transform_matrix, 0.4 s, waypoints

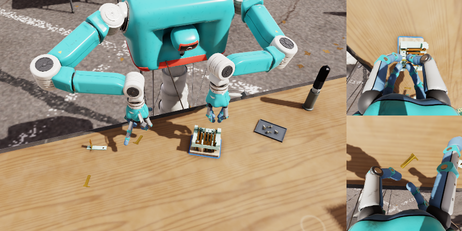R 354 -258 49, 1 0 -100, -67 -74 -1, 19, tips 0 -16 111, 94 0 110, 0 16 111, -96 0 108. L 459 11 127, 11 0 -99, 93 36 11, 16, tips 0 15 123, 15 0 123, 0 -15 123, -15 0 124. Base. Camera 1122 -371 922, -66 21 -72, 30 95 1
right matrix: 0.740 -0.672 0.005 0.354 -0.672 -0.740 0.003 -0.258 0.002 -0.006 -1.000 0.049; gripper: 0.019; thumb: 0.000 -0.016 0.111; index: 0.094 0.000 0.110; middle: 0.000 0.016 0.111; ring: -0.096 0.000 0.108
left matrix: -0.355 0.928 0.115 0.459 0.934 0.357 0.003 0.011 -0.038 0.108 -0.993 0.127; gripper: 0.016; thumb: 0.000 0.015 0.123; index: 0.015 0.000 0.123; middle: 0.000 -0.015 0.123; ring: -0.015 0.000 0.124
base: 0.000 0.000 0.000

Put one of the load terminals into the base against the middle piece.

right matrix: 0.740 -0.673 0.003 0.364 -0.673 -0.740 0.003 -0.258 0.000 -0.004 -1.000 -0.004; index: 0.097 0.000 0.109; ring: -0.097 0.000 0.108
left matrix: -0.356 0.927 0.114 0.459 0.934 0.358 0.003 0.011 -0.038 0.108 -0.993 0.129; thumb: 0.000 0.016 0.123; ring: -0.014 0.000 0.124
